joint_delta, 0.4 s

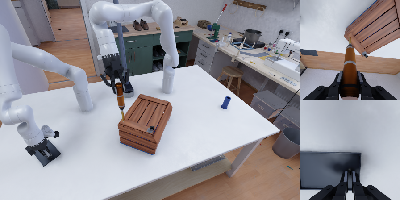R joints -53 43 -30 112 38 34 119, 409 -546 28, 0 0 -100, 85 53 0, 8. L joints 51 34 -30 55 45 90 98, 435 -130 390, 48 7 -88, -14 99 0, 31. Camera 1016 -216 807, -71 29 -64, 36 93 3

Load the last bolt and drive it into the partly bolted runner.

R500501501500501499500501 L502501500491500506504470
